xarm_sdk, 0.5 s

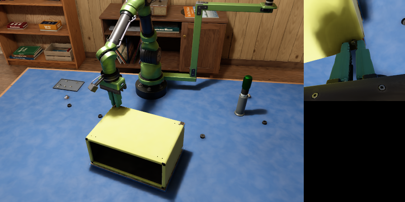R 332 -96 166, -6 5 -100, -40 -92 -2, 12. Camera 1140 166 814, -78 -11 -61, -13 99 -1
arm.set_servo_cartesian([332.2, -95.9, 166.3, -178.6, 4.4, -23.2])
arm.set_gripper_position(109)

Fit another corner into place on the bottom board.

arm.set_servo_cartesian([332.3, -95.9, 177.4, -178.6, 4.5, -23.2])
arm.set_gripper_position(182)
